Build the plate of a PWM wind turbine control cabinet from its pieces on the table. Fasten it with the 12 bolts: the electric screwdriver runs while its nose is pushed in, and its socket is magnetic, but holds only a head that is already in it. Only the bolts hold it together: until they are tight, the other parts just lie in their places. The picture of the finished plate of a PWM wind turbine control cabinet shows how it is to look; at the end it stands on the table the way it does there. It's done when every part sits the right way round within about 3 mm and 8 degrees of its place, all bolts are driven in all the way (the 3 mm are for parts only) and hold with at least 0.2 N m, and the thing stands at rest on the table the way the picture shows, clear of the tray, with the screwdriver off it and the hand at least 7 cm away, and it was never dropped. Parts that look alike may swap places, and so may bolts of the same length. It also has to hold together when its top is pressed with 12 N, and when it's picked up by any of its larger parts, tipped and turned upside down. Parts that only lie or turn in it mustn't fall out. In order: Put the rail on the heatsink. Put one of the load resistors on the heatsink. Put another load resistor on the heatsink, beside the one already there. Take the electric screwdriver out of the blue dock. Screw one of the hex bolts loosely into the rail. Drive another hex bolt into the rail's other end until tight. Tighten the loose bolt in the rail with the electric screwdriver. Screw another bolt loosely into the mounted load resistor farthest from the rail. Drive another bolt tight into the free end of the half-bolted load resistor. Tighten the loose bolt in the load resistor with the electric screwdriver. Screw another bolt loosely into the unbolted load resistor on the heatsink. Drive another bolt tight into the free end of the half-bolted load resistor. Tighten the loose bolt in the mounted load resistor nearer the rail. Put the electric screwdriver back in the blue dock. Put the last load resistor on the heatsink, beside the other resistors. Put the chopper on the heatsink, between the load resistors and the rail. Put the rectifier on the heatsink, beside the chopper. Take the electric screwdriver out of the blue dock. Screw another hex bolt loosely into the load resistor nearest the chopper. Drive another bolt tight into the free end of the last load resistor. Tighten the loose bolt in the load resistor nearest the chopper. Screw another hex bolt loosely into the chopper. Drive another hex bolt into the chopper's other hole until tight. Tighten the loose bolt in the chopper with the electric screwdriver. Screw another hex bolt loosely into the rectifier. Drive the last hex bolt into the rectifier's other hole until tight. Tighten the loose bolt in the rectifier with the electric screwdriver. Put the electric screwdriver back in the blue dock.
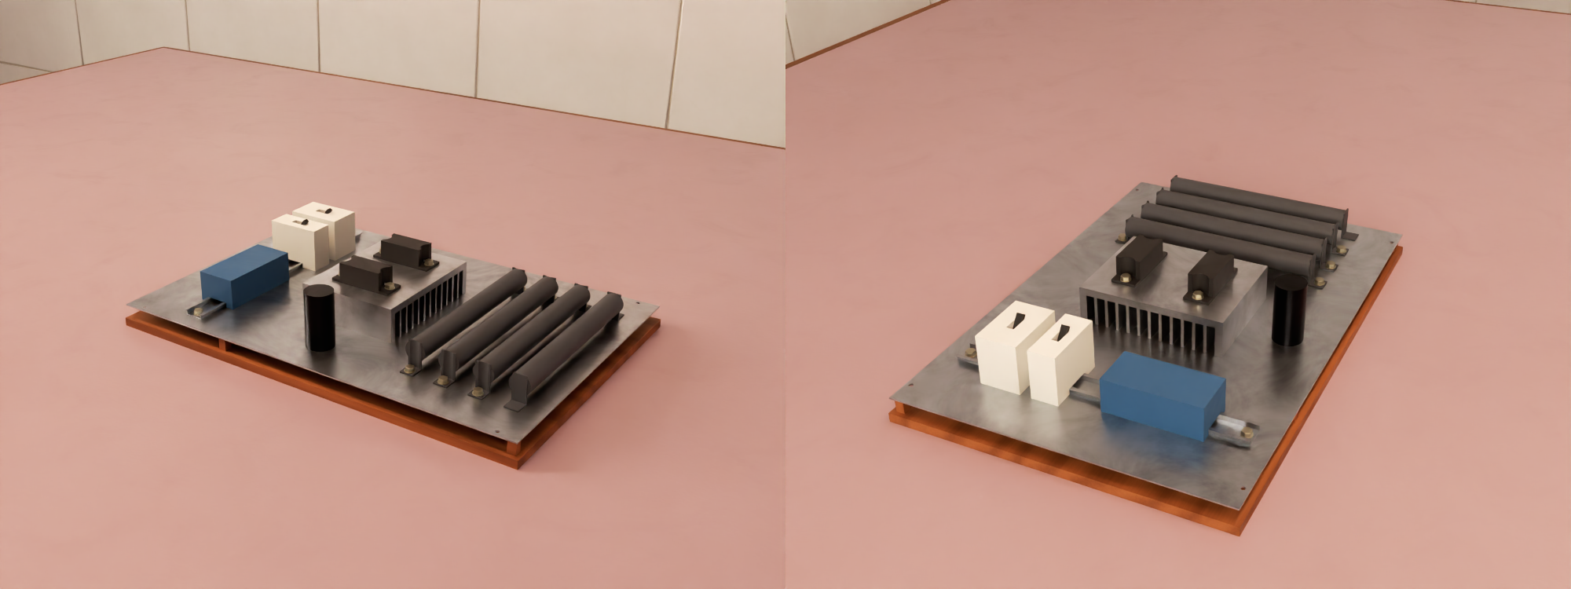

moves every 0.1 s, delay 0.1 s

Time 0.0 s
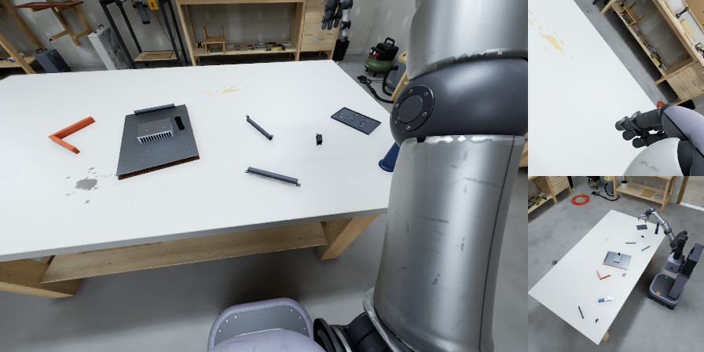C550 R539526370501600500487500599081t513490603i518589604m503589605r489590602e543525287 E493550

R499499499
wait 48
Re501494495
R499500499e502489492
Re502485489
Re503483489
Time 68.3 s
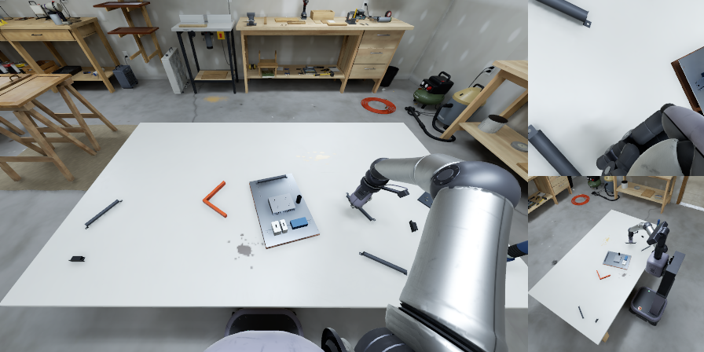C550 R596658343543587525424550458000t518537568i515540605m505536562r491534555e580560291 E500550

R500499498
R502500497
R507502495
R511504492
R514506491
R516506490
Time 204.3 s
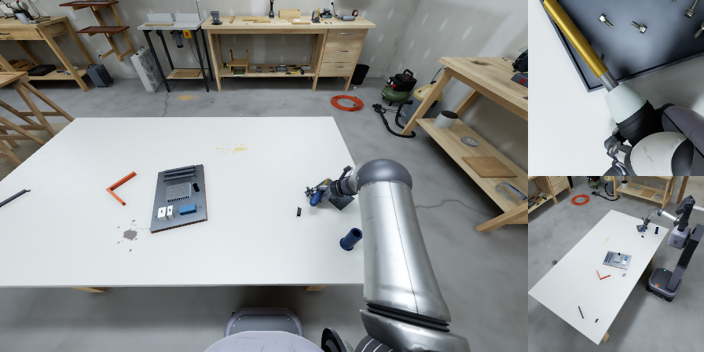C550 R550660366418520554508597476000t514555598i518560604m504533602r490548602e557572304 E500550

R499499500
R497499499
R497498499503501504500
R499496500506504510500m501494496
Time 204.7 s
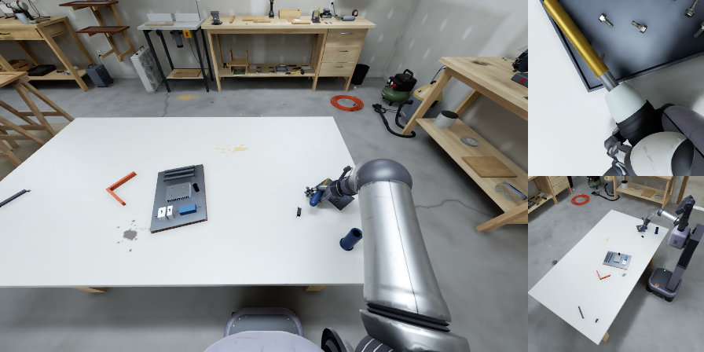C550 R549660366418520554508597476000t514555598i518560604m504533602r490548602e557571304 E500550

R501495501506504510500
R503496501504503507500
R502497501m501494497
hold
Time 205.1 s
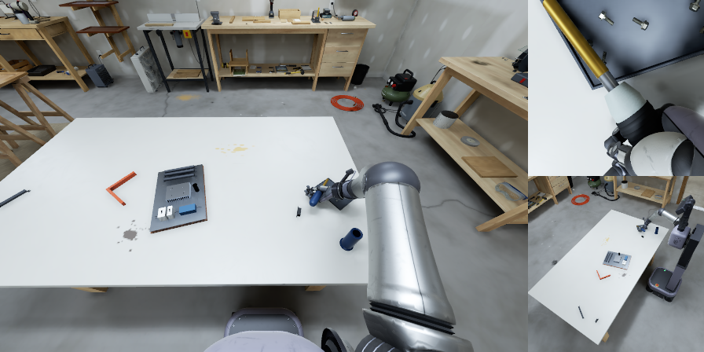C550 R550658366419509558498598482000t514555598i518560604m504533601r490548602e560572303 E500550

hold
R501499501
hold
hold
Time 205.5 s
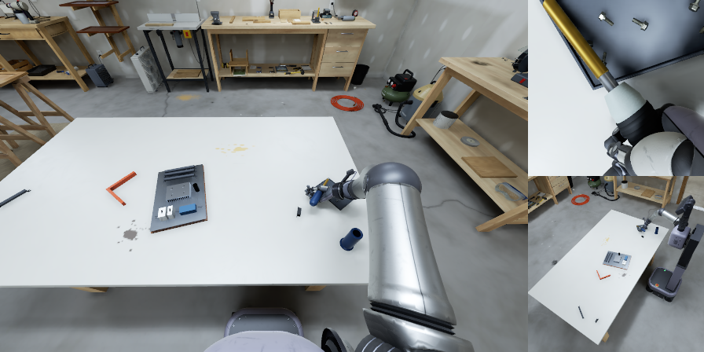C550 R550658367419508558498598482000t514555598i518560604m504533602r490548602e561573303 E500550

hold
R500499500
R499499499
R497499498501499501500
R497497499504502506500
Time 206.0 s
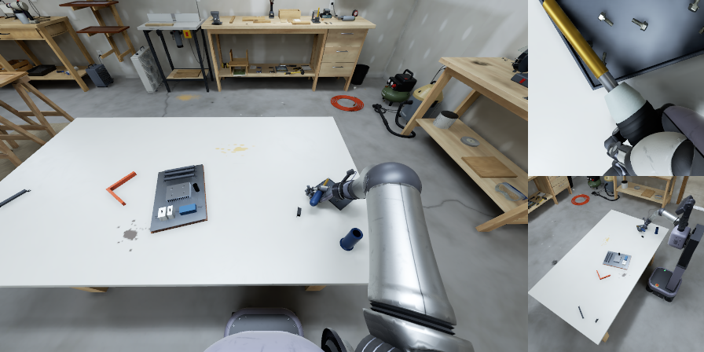C550 R550658367419508558498598482000t514555598i518560604m504533602r490548602e561573303 E500550

R499495500506504511500
R501496501506504510500
R503497501
R502498501
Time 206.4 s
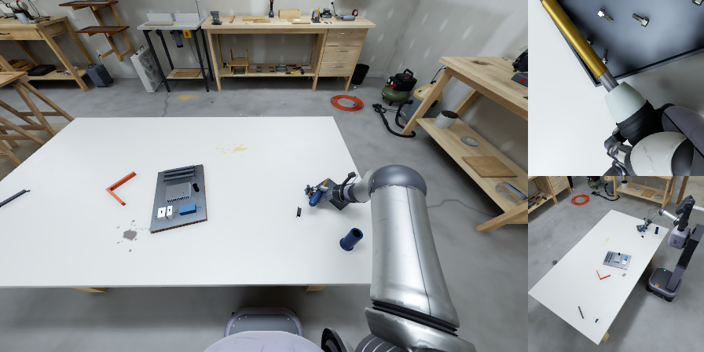C550 R550657367421499561489599488000t514555598i518560604m504533602r490548602e564574302 E500550

hold
hold
hold
hold
Rm501493496
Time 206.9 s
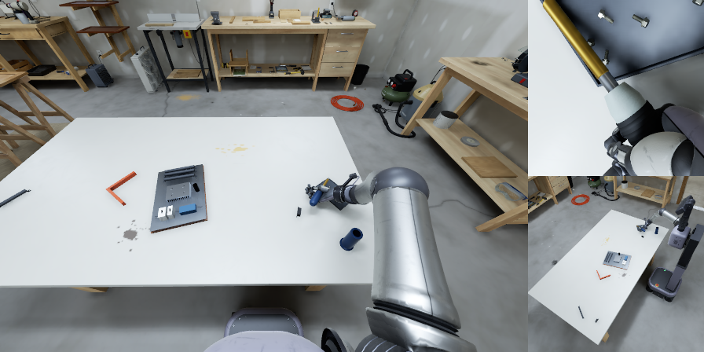C550 R551657367422496562486599490000t514555598i518560604m504533602r490548602e565575302 E500550

hold
R499500500
R498499499
R497498499501500502500
R498496499504502508500i500495500
R500495499506504510500
R502496500505503508500
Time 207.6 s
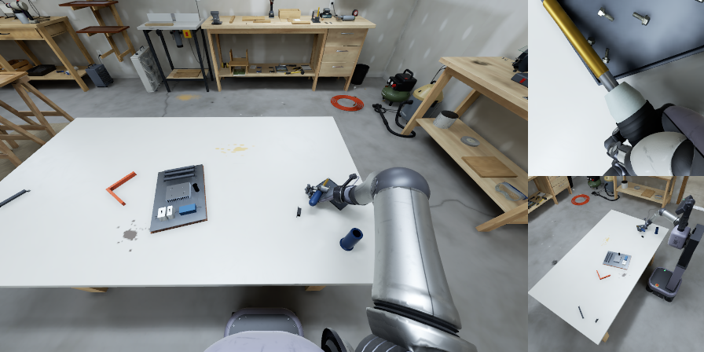C550 R550656367422493563484598491000t514555598i518561605m504533602r490548602e566575301 E500550

R502497501i500494499r500496498
hold
hold
R500499501500500501500i499494499r500500501
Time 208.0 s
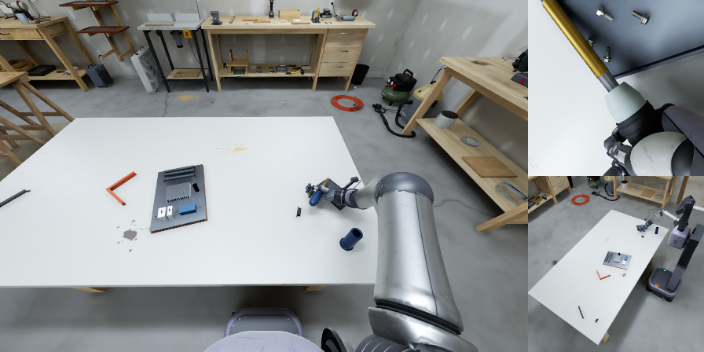C550 R551656367425485564477597496000t514555598i518561605m504533602r490545601e568577300 E500550

hold
hold
Rr500502501
hold
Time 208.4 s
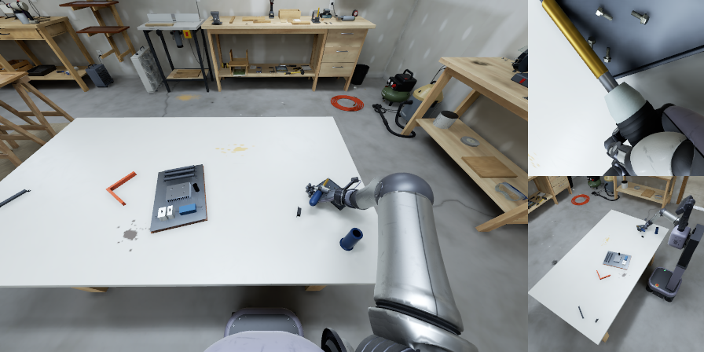C550 R551655367425484565476597497000t514555598i517560605m504533602r490546602e568577300 E500550

R499499500
R498499498
R498497498503501504500r500499499
R499496498506503509500
R501496499506504510500
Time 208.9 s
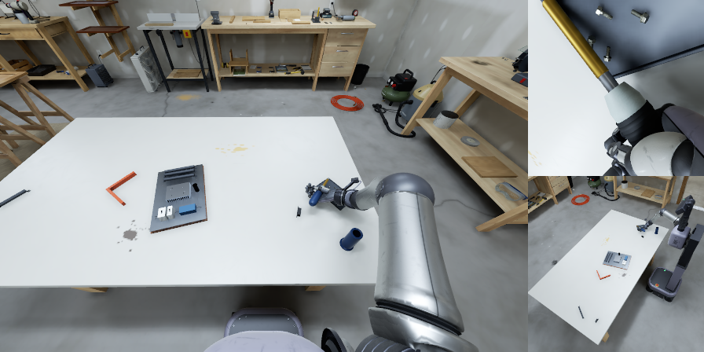C550 R551655367426481565474597499000t514555598i517560605m504533602r490546602e569577300 E500550

R503496501504503507500r500498499
R503497502502501504500
hold
Rr500500501
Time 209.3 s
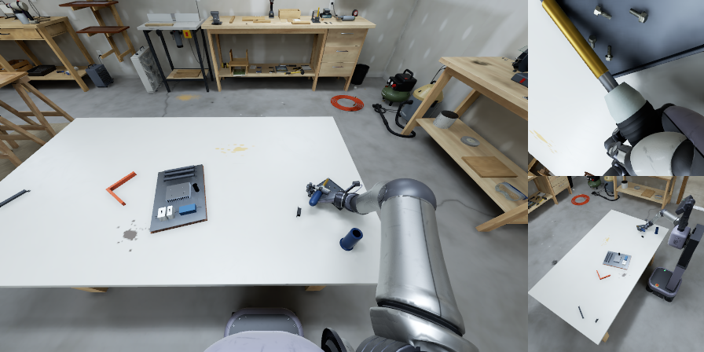C550 R552654367430473566467594504000t514555598i517560605m504533602r489545601e571580299 E500550

Rr500501501
Rr500502501
Rr500502501
Rr500501500
hold
R498499500r500499499
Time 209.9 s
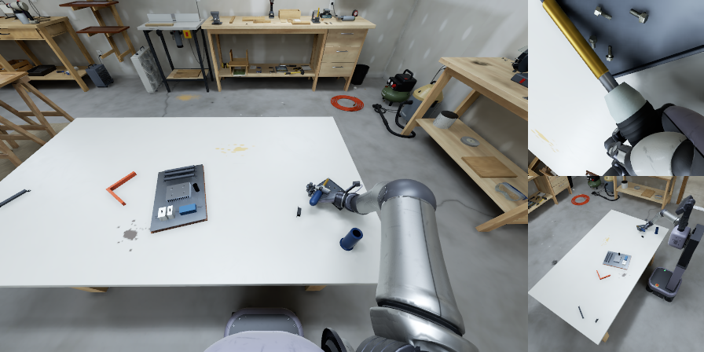C550 R552654367431472566466594504000t514555598i517560605m504533602r489547602e571581299 E500550

R497499499501500501500r500498499
R498498498504502506500
R501496498507504510500
R503496499506504510500
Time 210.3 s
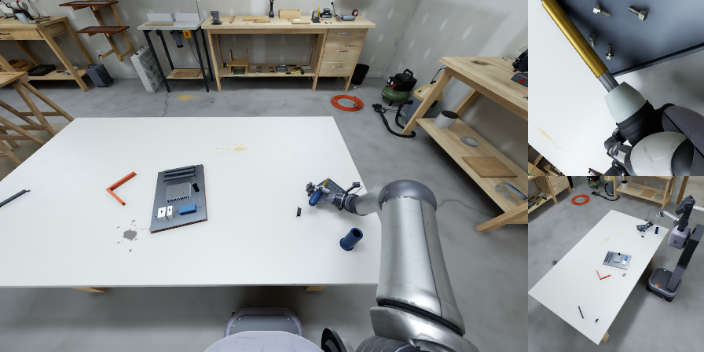C550 R552654367432468567464593507000t514555598i517560605m504533602r489545601e571581299 E500550

R503496501m501493495
R502498501r500501500
hold
Rm501494497
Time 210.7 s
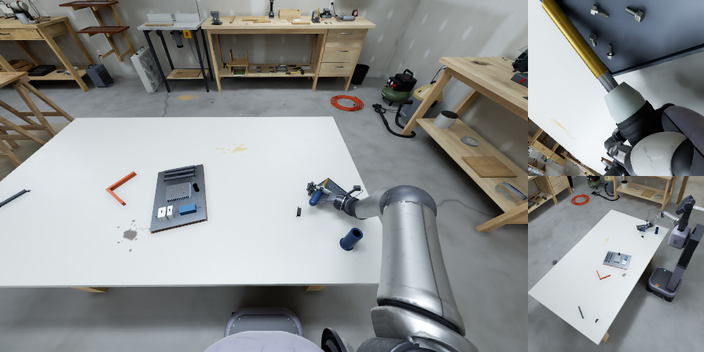C550 R553653367437461567457590512000t514555598i517560605m504532601r489546601e573584298 E500550

Rr501499500
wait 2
R500499501
hold
R498499499
R497499498
R497498497
